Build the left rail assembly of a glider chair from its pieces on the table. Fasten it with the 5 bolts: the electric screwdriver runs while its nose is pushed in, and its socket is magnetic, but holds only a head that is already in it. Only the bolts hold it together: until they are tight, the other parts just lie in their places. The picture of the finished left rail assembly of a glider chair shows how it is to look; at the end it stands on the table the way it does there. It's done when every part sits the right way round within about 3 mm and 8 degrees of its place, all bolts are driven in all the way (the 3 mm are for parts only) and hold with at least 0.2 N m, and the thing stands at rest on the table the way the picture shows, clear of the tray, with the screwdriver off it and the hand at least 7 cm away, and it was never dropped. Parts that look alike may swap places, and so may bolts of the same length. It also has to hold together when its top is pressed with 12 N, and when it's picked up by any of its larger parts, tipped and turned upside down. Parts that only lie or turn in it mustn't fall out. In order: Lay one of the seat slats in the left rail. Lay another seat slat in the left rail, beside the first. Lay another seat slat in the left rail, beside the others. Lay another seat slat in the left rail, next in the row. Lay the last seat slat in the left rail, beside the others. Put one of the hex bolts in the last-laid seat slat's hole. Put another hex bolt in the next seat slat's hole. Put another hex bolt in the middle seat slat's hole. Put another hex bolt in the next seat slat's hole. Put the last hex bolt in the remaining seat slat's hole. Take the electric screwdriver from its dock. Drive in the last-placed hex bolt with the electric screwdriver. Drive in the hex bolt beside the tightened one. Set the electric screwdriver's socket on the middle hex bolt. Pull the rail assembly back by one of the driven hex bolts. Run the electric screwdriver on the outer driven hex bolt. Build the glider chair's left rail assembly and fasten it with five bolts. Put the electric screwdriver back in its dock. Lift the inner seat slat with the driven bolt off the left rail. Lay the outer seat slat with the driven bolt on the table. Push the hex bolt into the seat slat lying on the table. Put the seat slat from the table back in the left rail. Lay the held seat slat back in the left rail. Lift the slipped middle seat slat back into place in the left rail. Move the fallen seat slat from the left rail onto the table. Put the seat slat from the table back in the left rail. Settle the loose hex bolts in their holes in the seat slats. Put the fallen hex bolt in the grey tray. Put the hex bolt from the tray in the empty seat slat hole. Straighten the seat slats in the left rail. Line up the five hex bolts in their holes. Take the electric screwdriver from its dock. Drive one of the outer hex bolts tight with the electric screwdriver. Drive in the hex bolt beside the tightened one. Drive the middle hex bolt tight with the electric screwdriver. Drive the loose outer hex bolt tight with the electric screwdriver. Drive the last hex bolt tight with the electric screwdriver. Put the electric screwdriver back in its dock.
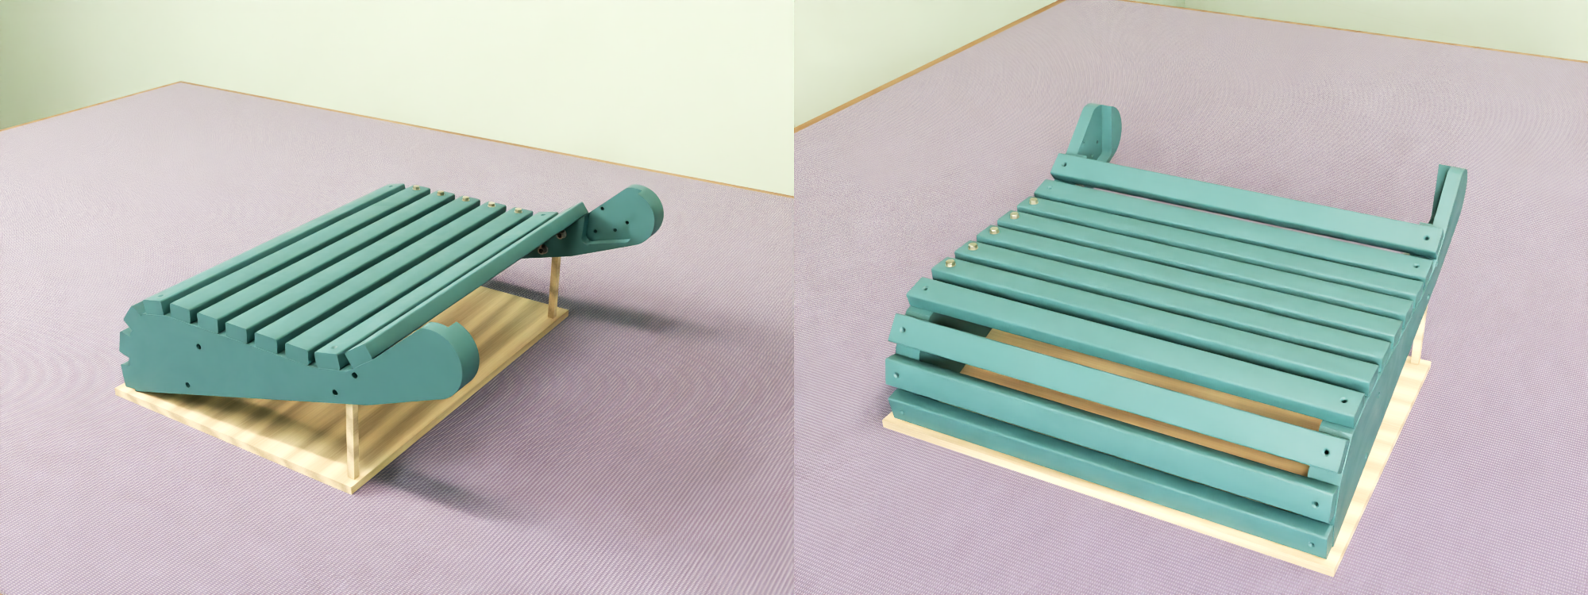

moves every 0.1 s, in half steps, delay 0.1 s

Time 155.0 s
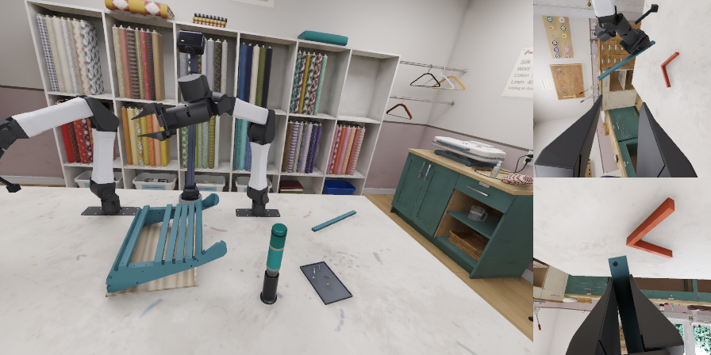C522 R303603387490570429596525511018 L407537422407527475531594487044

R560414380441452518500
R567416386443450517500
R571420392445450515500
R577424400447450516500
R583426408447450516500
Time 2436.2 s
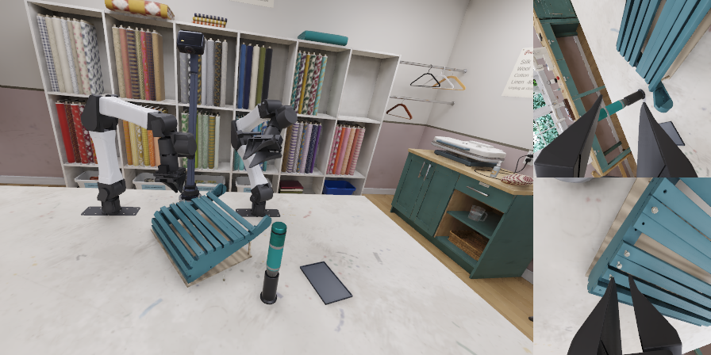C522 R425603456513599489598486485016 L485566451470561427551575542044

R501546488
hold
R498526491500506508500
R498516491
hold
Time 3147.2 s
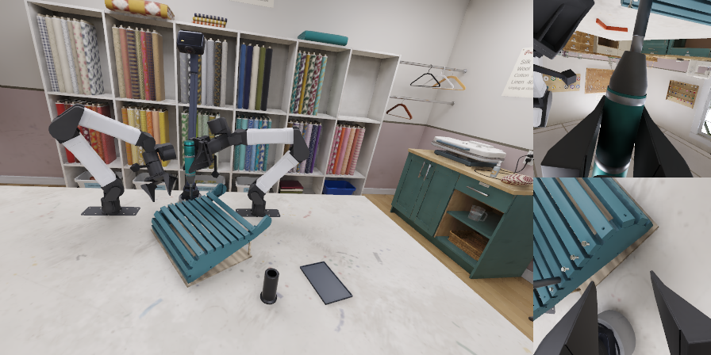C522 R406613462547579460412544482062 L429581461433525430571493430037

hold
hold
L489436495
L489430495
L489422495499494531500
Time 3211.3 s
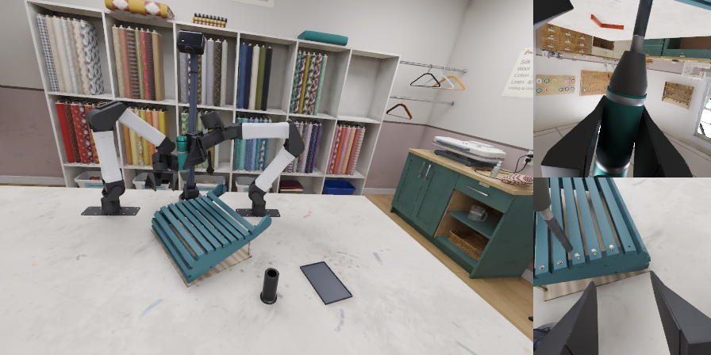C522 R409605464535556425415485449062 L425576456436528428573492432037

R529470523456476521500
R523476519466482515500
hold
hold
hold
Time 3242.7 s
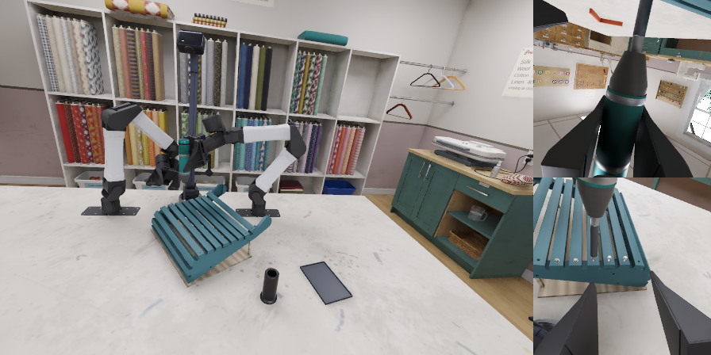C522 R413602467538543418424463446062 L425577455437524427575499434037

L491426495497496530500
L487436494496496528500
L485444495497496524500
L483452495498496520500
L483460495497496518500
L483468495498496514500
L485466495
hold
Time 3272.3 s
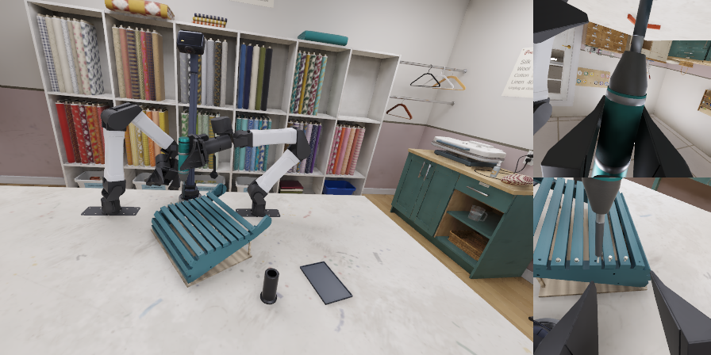C522 R413601467538543418425463446062 L424576456416521449552499414037

L503418505490502528500
L504422507
L505422506490504526500
L501424504
hold
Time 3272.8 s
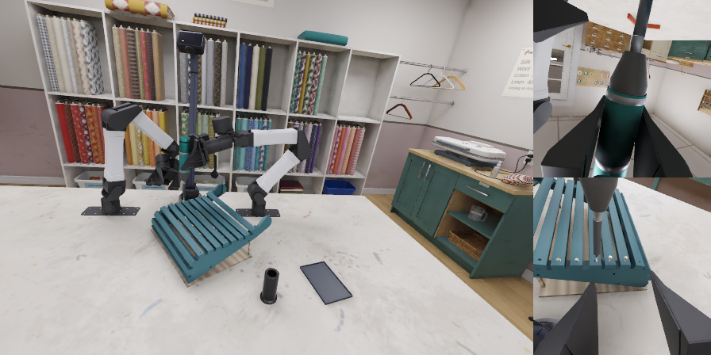C522 R413601467538543418425463446062 L425575456416520449551499414037

L496432501491502524500
hold
hold
hold
hold
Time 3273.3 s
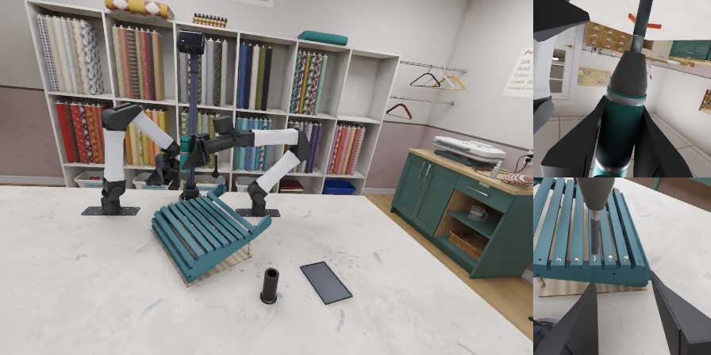C522 R413601467538543418425463446062 L425575457416520450551499414037

hold
hold
hold
hold
hold
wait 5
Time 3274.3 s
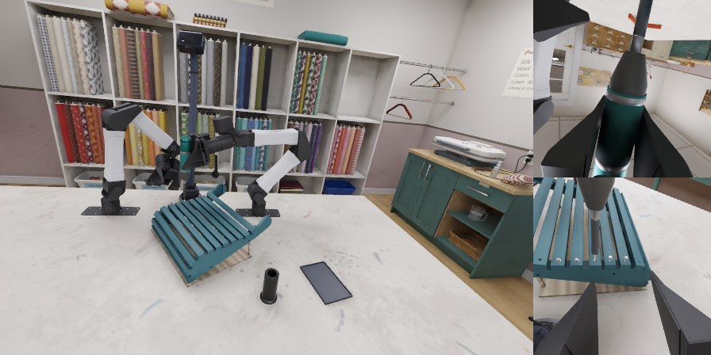C522 R413601467538543418425463446062 L425575457416520450551499414037

hold
hold
hold
hold
hold
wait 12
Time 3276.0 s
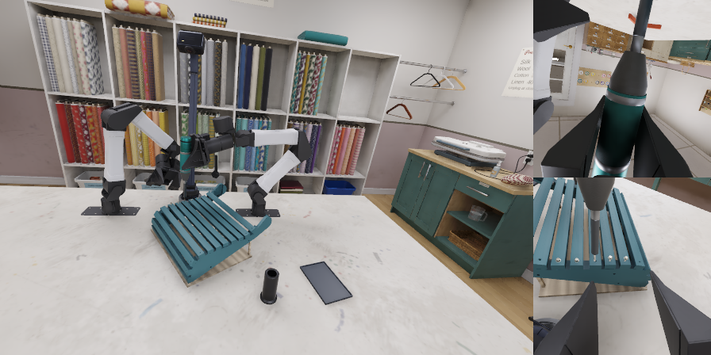C522 R413601467538542418425463446062 L425575457416520450551499414037

hold
hold
hold
hold
hold
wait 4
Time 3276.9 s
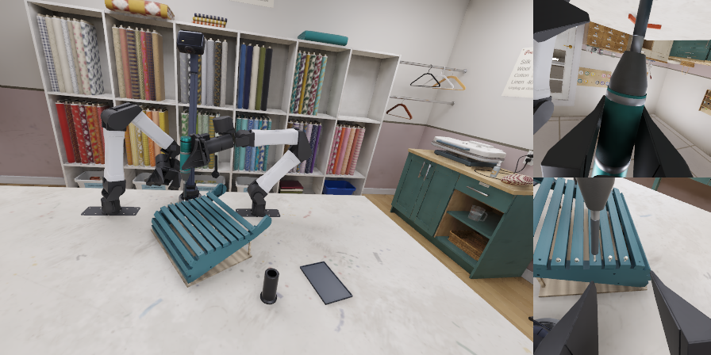C522 R413601467538542418425463446062 L425575457416520450551499414037

hold
L490424497
L485418494488500528500
L483418493
L481420492
L479424492488500526500
L479424492
L479428492491500524500
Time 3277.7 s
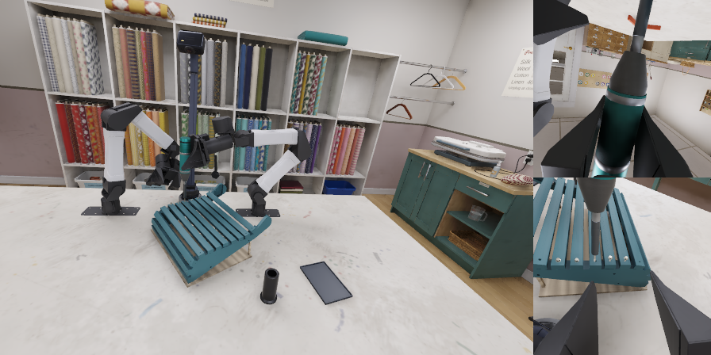C522 R413601467538542418425463446062 L425576456416521450551498414037

L479436494491500522500
L481442494492500519500
L483448495494500519500
L485448495494500519500
hold
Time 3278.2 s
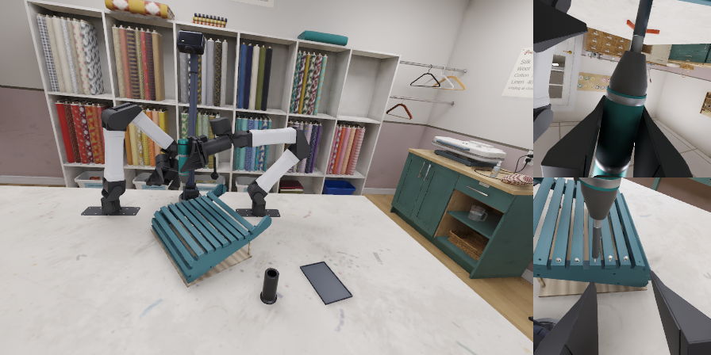C522 R413601467539542418425463446062 L424578456416523450551497414037

hold
hold
hold
hold
hold
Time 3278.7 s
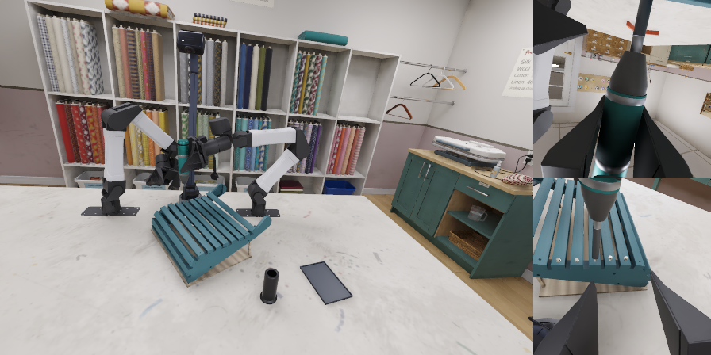C522 R413601467539542418425463446062 L424578456417524450551497414037

hold
hold
hold
hold
hold
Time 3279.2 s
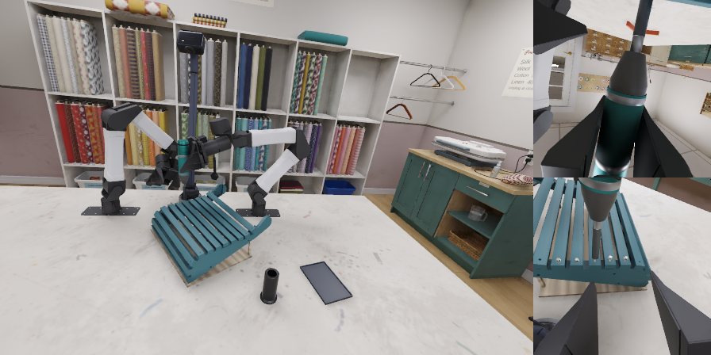C522 R413601467539542418425463446062 L424578456417524450551497414037

hold
hold
hold
hold
hold
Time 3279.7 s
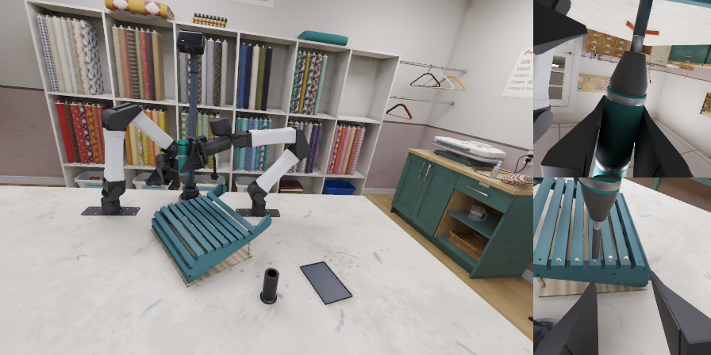C522 R413601467539542418425463446062 L424578456417524450551497414037

hold
hold
hold
hold
hold
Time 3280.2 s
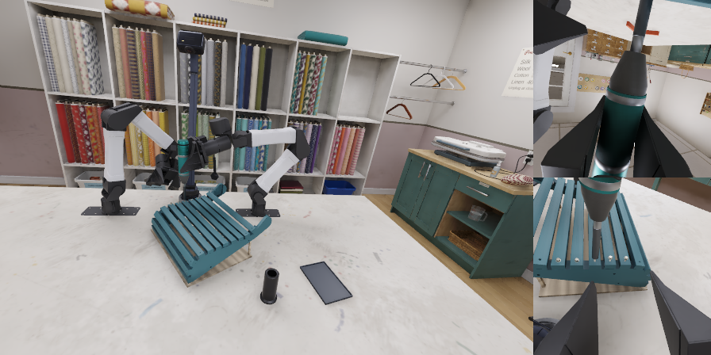C522 R413601467539542418425463446062 L424578456417524450551497414037

hold
hold
hold
hold
hold
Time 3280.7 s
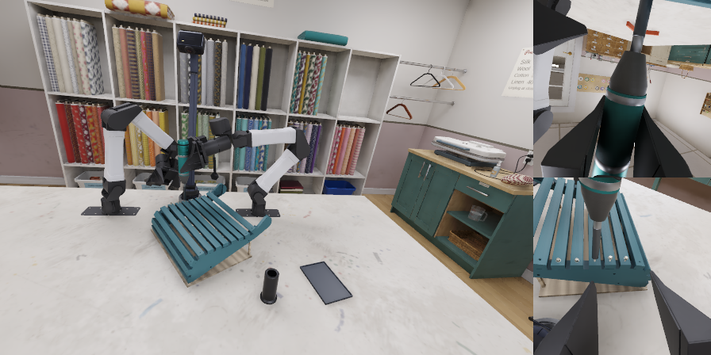C522 R413601467539542418425463445062 L424578456417524450551497414037

hold
hold
hold
hold
hold
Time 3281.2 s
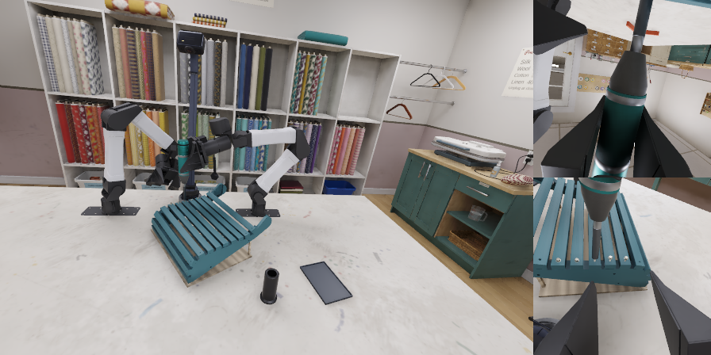C522 R413601467539542418425463445062 L424578456417524450551497414037

hold
hold
hold
hold
hold
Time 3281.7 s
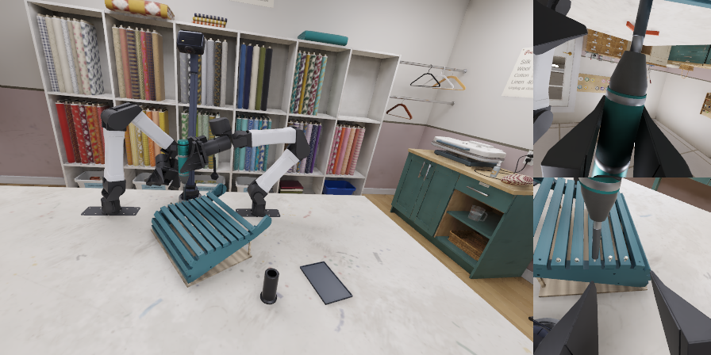C522 R413601467539542418425463445062 L424578456417524450551497414037

hold
hold
hold
hold
hold
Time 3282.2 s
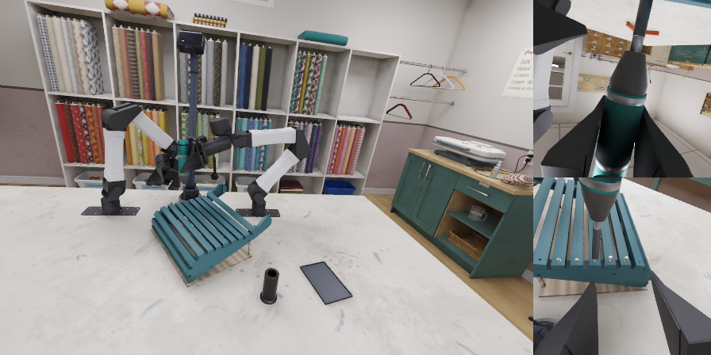C522 R413601467539542418425463445062 L424578456417524450551497414037

hold
hold
hold
hold
L487438496
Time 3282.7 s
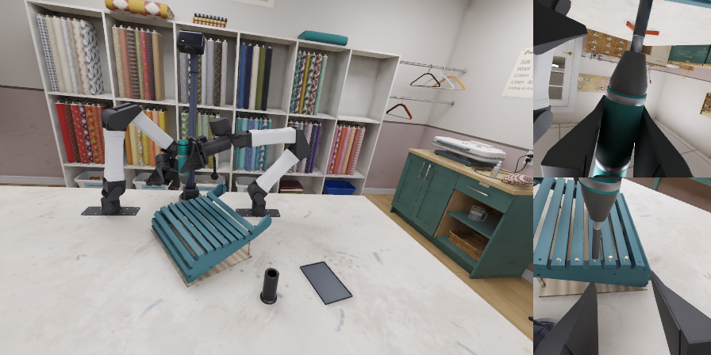C522 R413601467539542418425463445062 L424578456417524450551497414037

L491426495492500527500
L493410496490500533500
L495400496489500536500
L495390496489500538500
L496390499488498540500
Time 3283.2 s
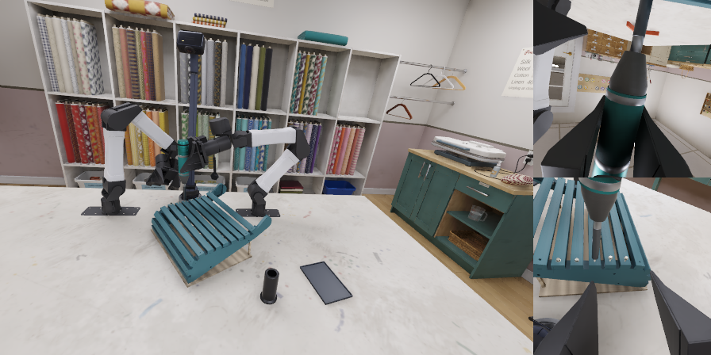C522 R413601467539542418425463445062 L424578456417524450551497414037

L496392499487496538500
L494396498487492538500
L495400496487490536500
L491408495488490534500
L488414492489492530500
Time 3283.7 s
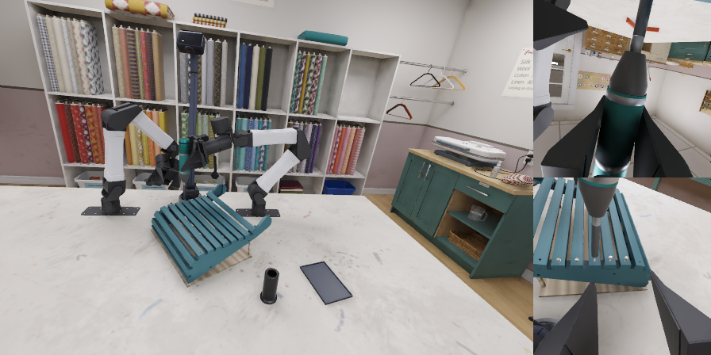C522 R413601467539542418425463445062 L424577457417522449551497414037

L486416490
L486418490
hold
L484420491492496529500
L484426491492496527500
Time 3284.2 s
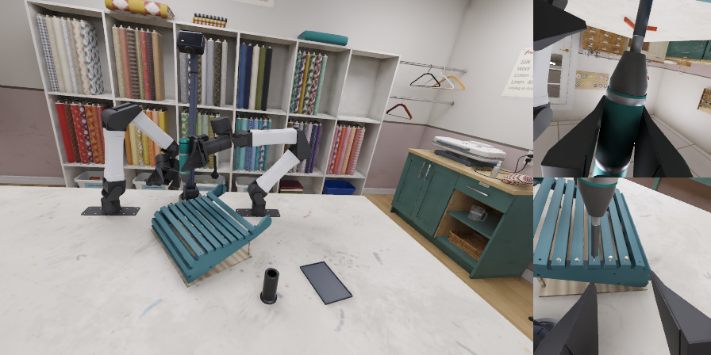C522 R413601467539542418425463445062 L424577457418522448553496415037

L484434491493496523500
L484442491494496521500
L486448492494496519500
L486448492
hold
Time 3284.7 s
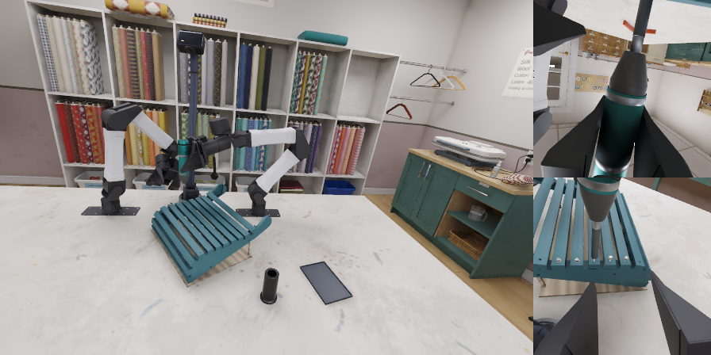C522 R413601467539542418425463445062 L424578457418524448553495415037

hold
hold
hold
hold
hold
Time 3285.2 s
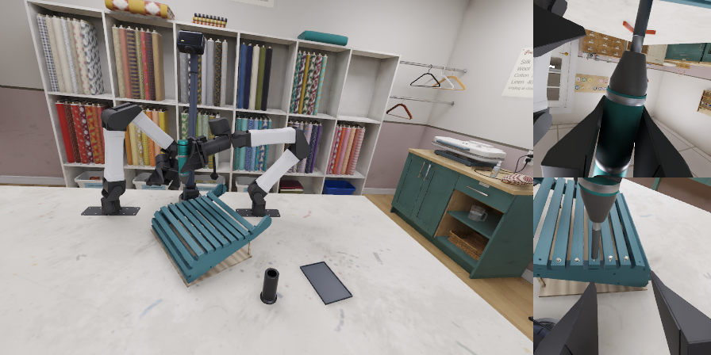C522 R413601467539542418425463445062 L424578457418524448553495415037

hold
hold
hold
hold
hold
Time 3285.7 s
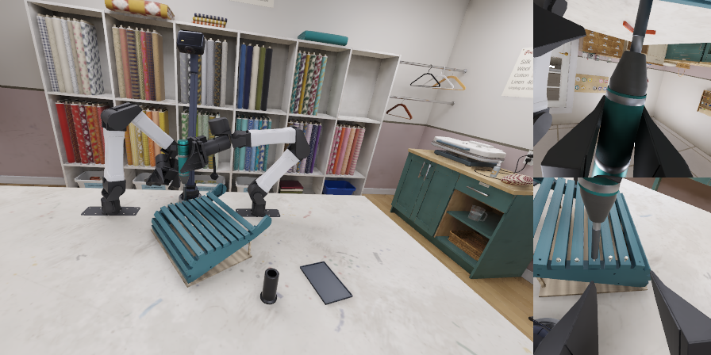C522 R413601467539542418425463445062 L424578457418524448553495415037

hold
hold
hold
hold
hold
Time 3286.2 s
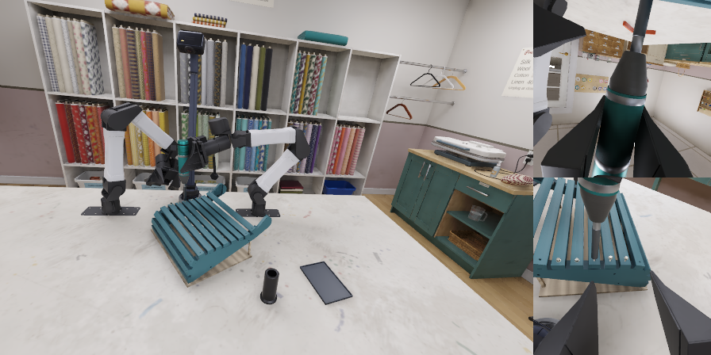C522 R413601467539542418425463445062 L424578457418524448553495415037

hold
hold
hold
hold
hold
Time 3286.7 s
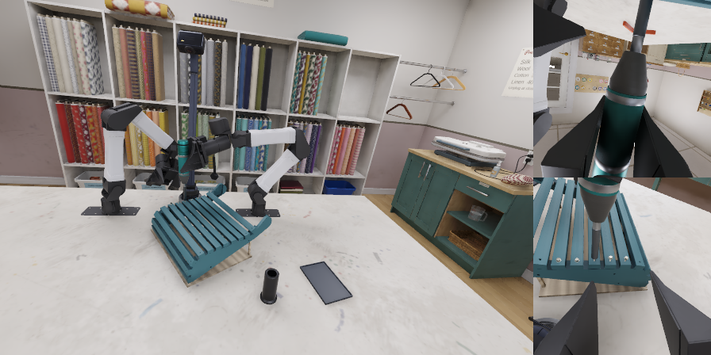C522 R413601467539542418425463445062 L424578457418524448553495415037

hold
hold
hold
hold
hold
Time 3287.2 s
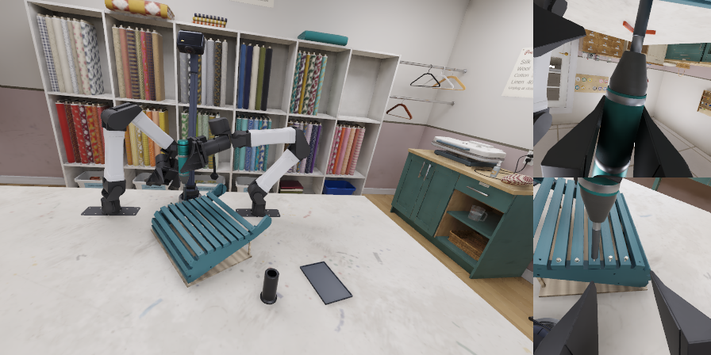C522 R413601467539542418425463445062 L424578457418524448553495415037

hold
hold
hold
hold
hold
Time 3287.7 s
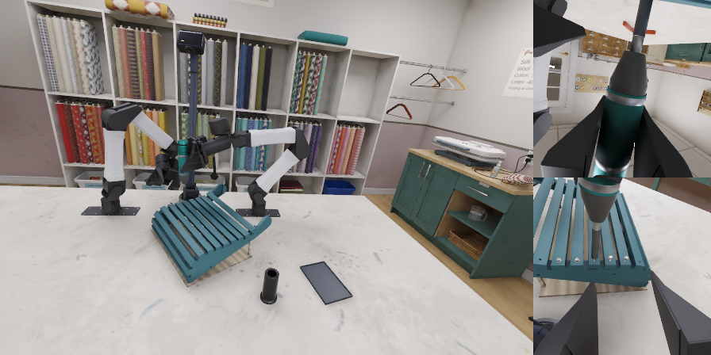C522 R413601467539542418425463445062 L424578457418524448553495415037

hold
hold
hold
hold
hold
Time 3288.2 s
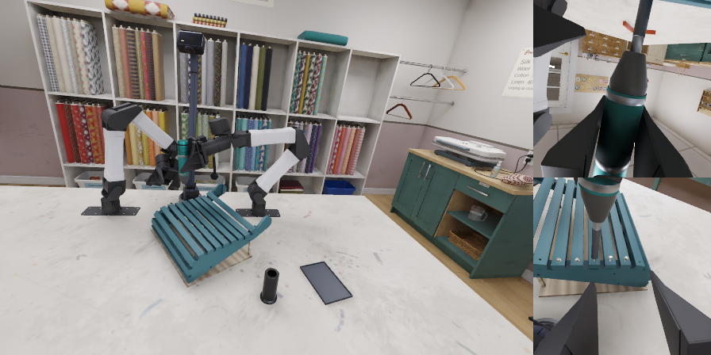C522 R413601467539542418425463445062 L424578457418524448553495415037

hold
L488442492494498521500
hold
hold
hold
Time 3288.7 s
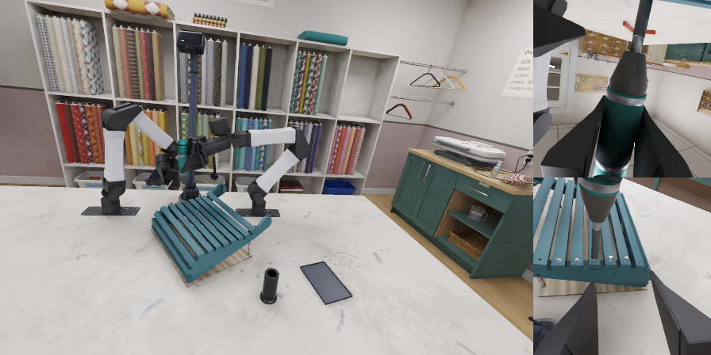C522 R413601467539542418425463445062 L424578456418524448553495415037

hold
hold
hold
hold
hold
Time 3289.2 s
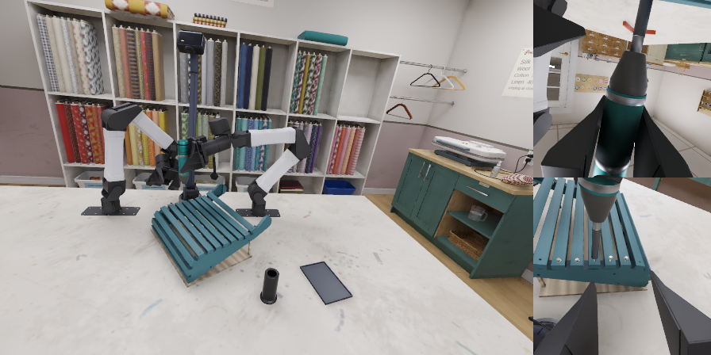C522 R413601467539542418425463445062 L424578456418524448553495415037

hold
hold
L487440494
L491428495492498527500
L493414496493500531500
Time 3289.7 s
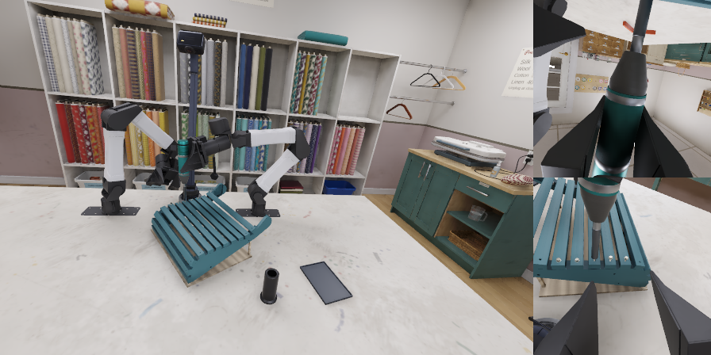C522 R413601467539542418425463445062 L424578456418524448553495415037

L495404496492500535500
L495394496491500539500
L495392496489500538500
L495392496487500538500
L495396496
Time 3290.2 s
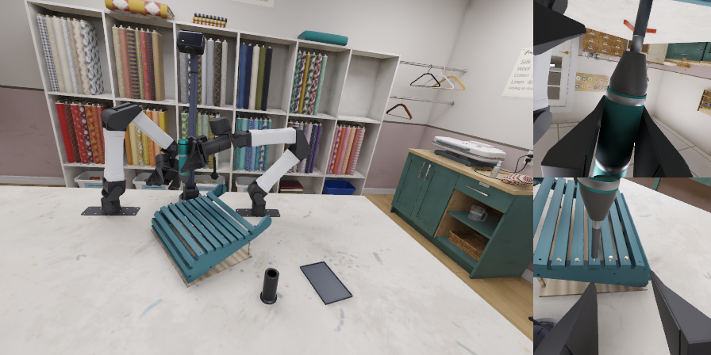C522 R413601467539542418425463445062 L424577456418523448553496415037

hold
L489406495487500531500
L485414494487500530500
L483418493
L483420493490500528500
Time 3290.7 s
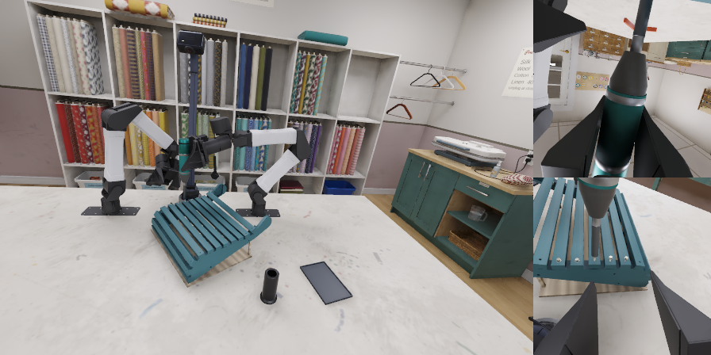C522 R413601467539542418425463445062 L424577456418522448553495415037

L483428493490500526500
L481436492491500522500
L481446492492500519500
L483452495495500517500
L483452495
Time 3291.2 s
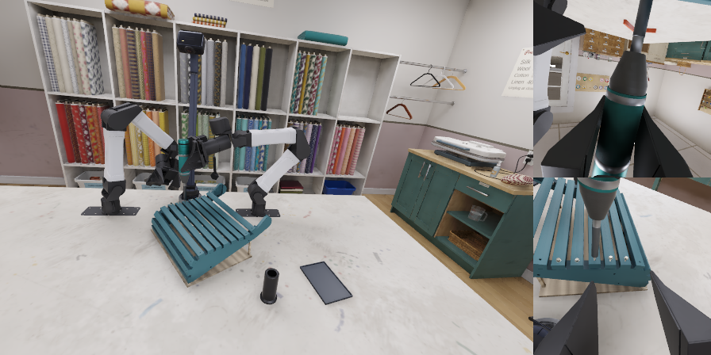C522 R413601467539542418425463445062 L424578456418524448552494415037

hold
hold
hold
hold
hold
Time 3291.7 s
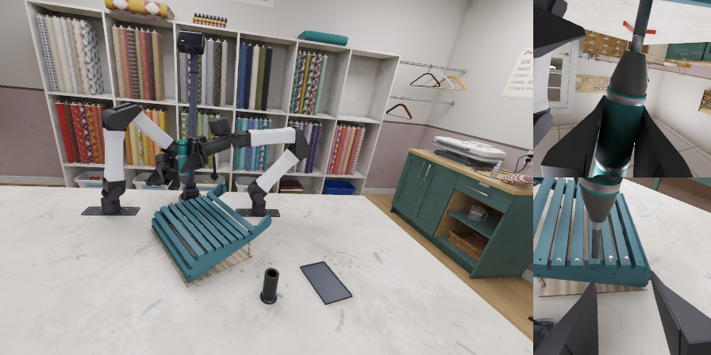C522 R413601467539542418425463445062 L424578456418524448552494415037

hold
hold
hold
hold
hold
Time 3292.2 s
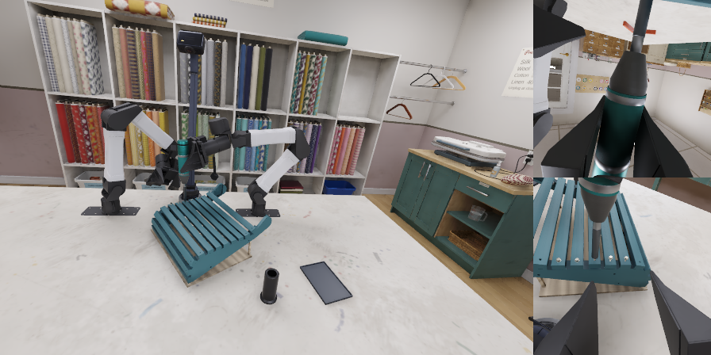C522 R413601467539542418425463445062 L424578456418524448552494415037

hold
hold
hold
hold
hold
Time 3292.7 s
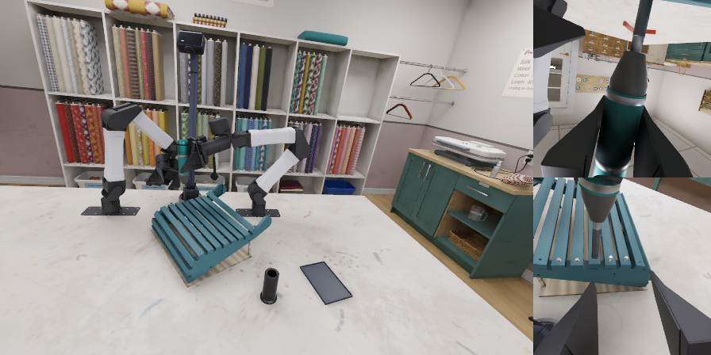C522 R413601467539542418425463445062 L424578456418524448552494415037

hold
hold
hold
hold
hold
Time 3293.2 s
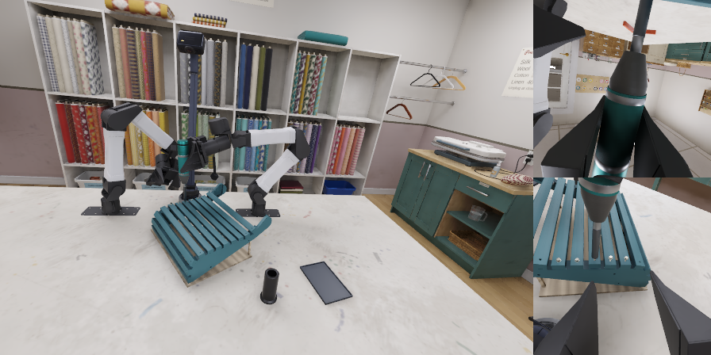C522 R413601467539542418425463445062 L424578456418524448552494415037

hold
hold
hold
hold
hold
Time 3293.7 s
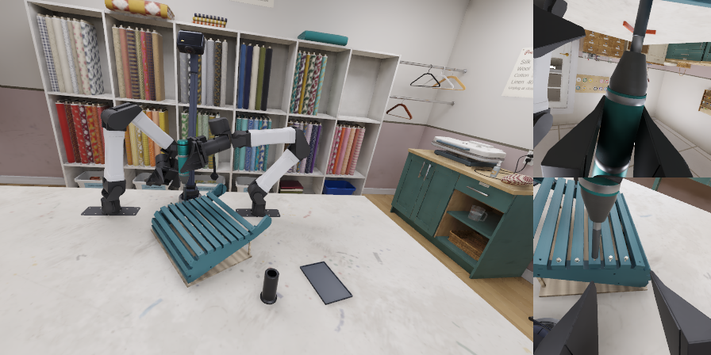C522 R413601468539542418425463445062 L424578456418524448552494415037

hold
hold
hold
hold
hold
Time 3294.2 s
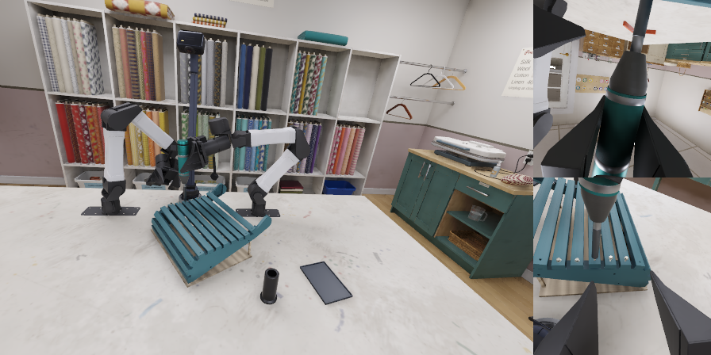C522 R413601468539542418425463445062 L424578456418524448552494415037

hold
hold
hold
hold
hold
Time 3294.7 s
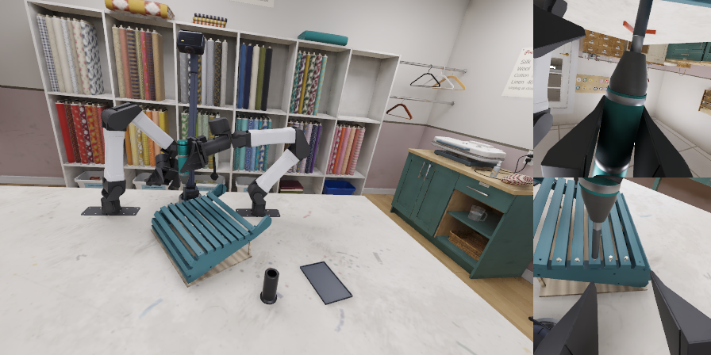C522 R413601468539542418425463445062 L424578456418524448552494415037

hold
hold
hold
hold
hold
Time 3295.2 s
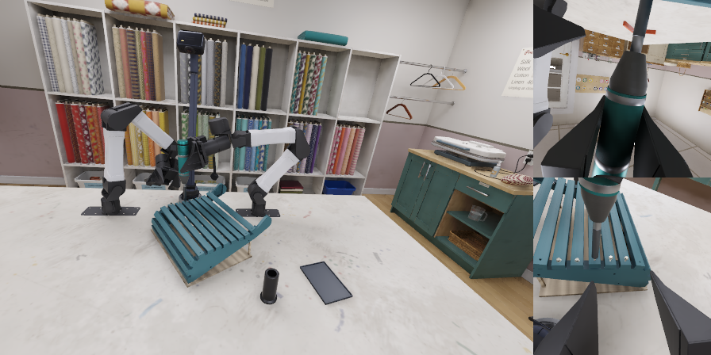C522 R413601468539542418425463445062 L424578456418524448552494415037

hold
hold
hold
hold
hold
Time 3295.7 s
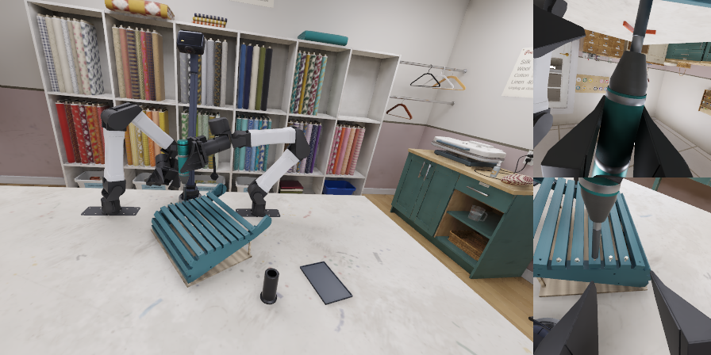C522 R413601468539542418425463445062 L424578456418524448552494415037

hold
hold
hold
hold
hold
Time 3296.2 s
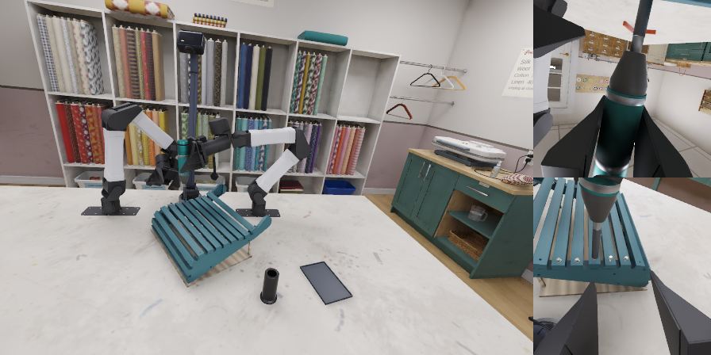C522 R413601468539542418425463445062 L424578456418524448552494415037

hold
hold
hold
hold
hold
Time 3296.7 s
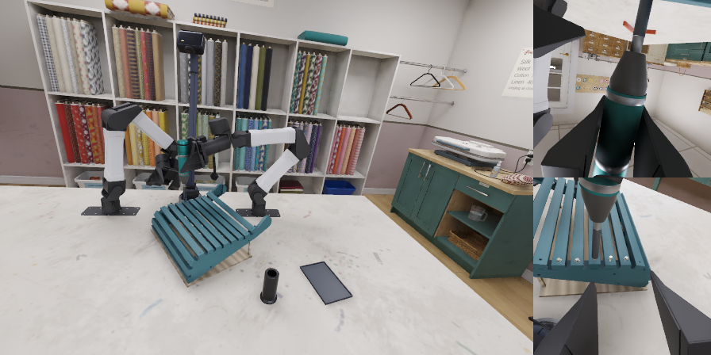C522 R413601468539542418425463445062 L424578456418524448552494415037

hold
hold
hold
hold
hold
